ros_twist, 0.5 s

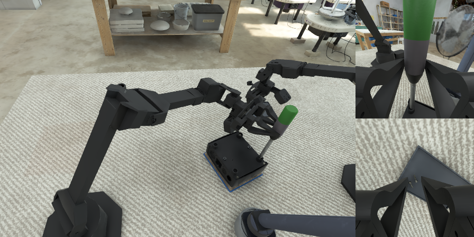R 470 -176 44, 7 4 -100, 57 -82 1, 22. L 186 -77 218, -77 -64 -9, -64 77 1, 32. Camera -121 261 625, 67 -13 -73, -14 -99 5

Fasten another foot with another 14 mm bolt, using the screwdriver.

right_twist: {linear: {x: 0.000, y: 0.000, z: 0.000}, angular: {x: 0.00, y: 0.00, z: 0.00}}
right_gripper: {position: 0.022}
left_twist: {linear: {x: -0.003, y: 0.000, z: 0.035}, angular: {x: 0.00, y: -0.01, z: 0.00}}
left_gripper: {position: 0.027}
